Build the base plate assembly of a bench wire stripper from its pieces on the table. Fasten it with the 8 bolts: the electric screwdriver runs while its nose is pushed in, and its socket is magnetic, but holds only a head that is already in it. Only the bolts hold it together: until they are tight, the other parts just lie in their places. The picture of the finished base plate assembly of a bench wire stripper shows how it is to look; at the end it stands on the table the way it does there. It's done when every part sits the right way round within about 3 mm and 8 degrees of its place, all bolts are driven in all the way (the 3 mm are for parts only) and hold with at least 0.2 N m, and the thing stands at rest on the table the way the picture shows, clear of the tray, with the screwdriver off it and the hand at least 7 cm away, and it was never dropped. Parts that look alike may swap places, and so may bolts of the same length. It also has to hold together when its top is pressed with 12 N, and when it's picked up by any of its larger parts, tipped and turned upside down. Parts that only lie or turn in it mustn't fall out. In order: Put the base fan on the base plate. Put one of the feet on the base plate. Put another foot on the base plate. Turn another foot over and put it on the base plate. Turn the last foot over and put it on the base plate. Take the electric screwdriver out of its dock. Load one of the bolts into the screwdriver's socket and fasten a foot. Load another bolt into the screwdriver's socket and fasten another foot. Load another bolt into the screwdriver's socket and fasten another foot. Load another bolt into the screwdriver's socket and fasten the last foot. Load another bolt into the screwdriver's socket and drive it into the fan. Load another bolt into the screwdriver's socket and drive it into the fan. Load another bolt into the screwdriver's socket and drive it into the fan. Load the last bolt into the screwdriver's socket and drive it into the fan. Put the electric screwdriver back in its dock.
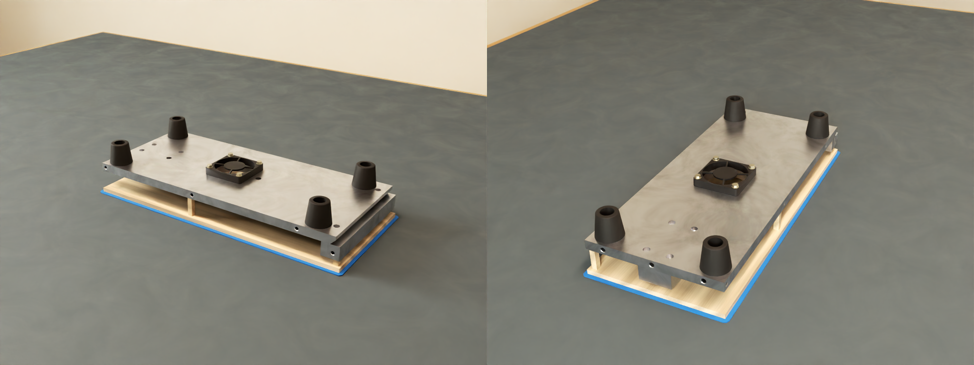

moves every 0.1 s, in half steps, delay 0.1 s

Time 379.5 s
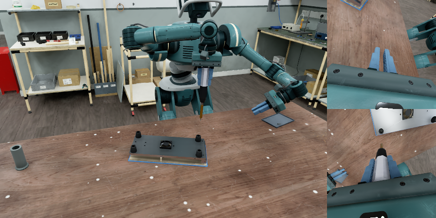C528 R541591478499600500400499506029e468547496 L611634504422562503492485598011e659607577

R421506464 L612528542508484434500
R421510464 L612526542506482435500
R421512464 L607522539505482437500
R426514465 L595518535503482442500
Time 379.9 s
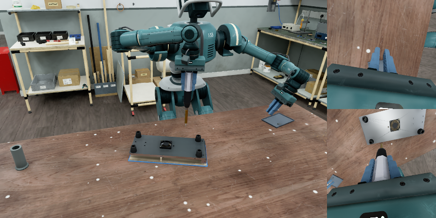C528 R524593470499600500400499506029e456551499 L634640512460591500472487595011e667597587

R438520470 L576524528501484451500
R459532477 L556542518501488464500
R481542487 L535556510501494477500
R496542495 L516554503500496487500
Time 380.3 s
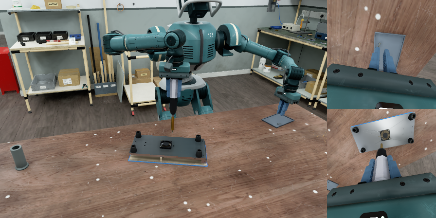C528 R511597464499600500400499506029e448555503 L649644518492600499459498591011e670593593

R500532500 L505542503
R501516502 L501522502
hold
hold
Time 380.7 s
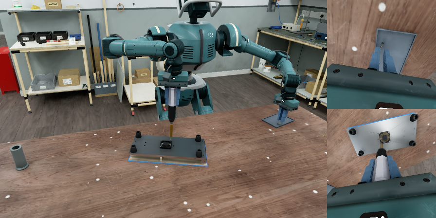C528 R510605463499600500400499506029e447558503 L653655519500600499457501590011e669595594

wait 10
R502498499
R501498497
R501500497
R501502497
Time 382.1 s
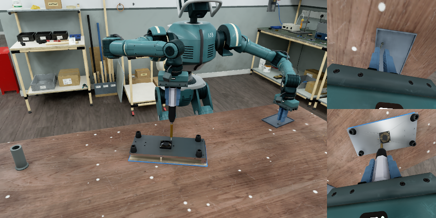C528 R510605463499600500400499506029e447558502 L653655519500600499457501590011e669595594

R502504499
R500504500
R501506502
R500506500
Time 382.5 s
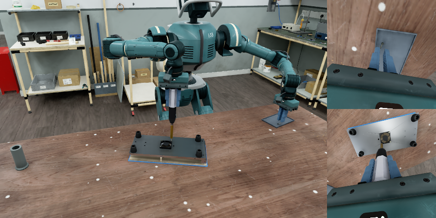C528 R510606463499600500400499506029e447558502 L653655519500600499457501590011e669595594

R500508500
R500506500
R500504500
R500506500
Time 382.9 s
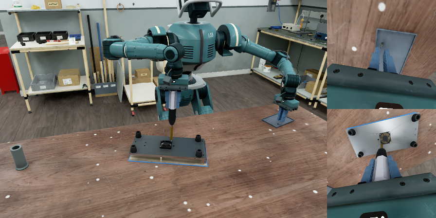C528 R510608463499600500400499506029e447559502 L653655519500600499457501590011e669595594

R500508500
R501508502
R501510502
hold
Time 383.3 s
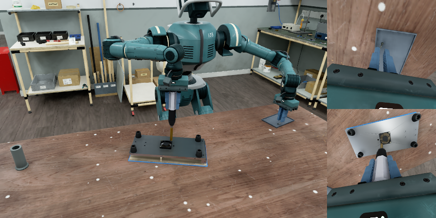C528 R510609463498600500400498506029e447560502 L653655519500600499457501590011e669595594

R500508500
hold
hold
hold
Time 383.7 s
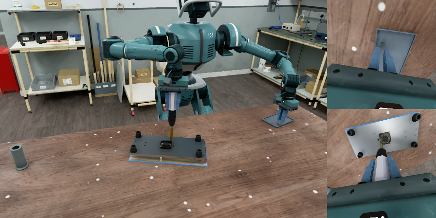C528 R510609463498600499400498506029e447560502 L653655519500600499457501590011e669595594

hold
hold
hold
Re500552494
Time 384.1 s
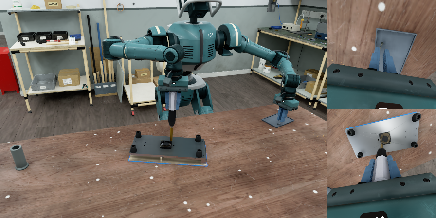C528 R510609463498600500400498506029e447560502 L653655519500600499457501590011e669595594

R500508500
hold
hold
hold
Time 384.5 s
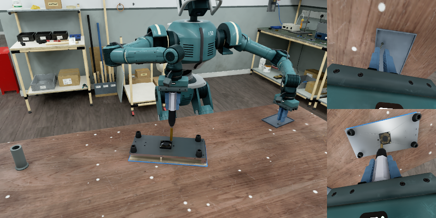C528 R510610463499600500400499506029e447566501 L653655519500600499457501590011e669594594

R500508500
hold
hold
R500508500 L499500498502500499497
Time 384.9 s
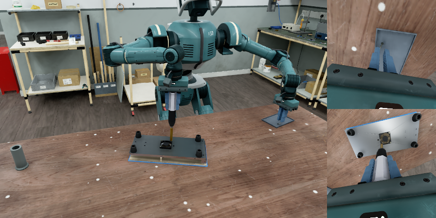C528 R510610463498600500400499506029e447566501 L653655519500600499457501590011e669594594

L494502494
R500510500 L488506489
L486510488500500500497
L488512489
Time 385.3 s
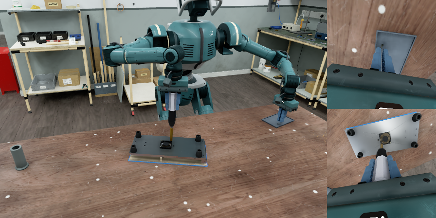C528 R510610463498600500400498506029e447566501 L652655518500600500457500590005e668595592

L494510494
L497508499
L500506500
L500506500
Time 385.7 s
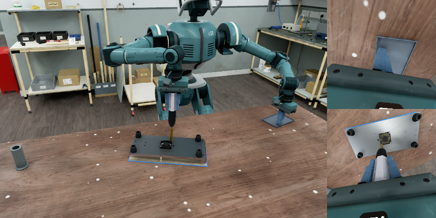C528 R510610463498600500400498506029e447566501 L650657516500600500457500590000e667596590

R500510500 L496504501
L491504505
L489504506
L489504506
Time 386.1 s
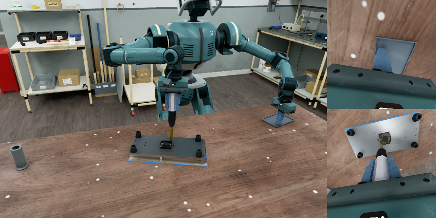C528 R510610463499600500400499506029e447566501 L649658517500600500457500590000e667596591

L489504506500500500500
L490504507
L493504504
R500510500
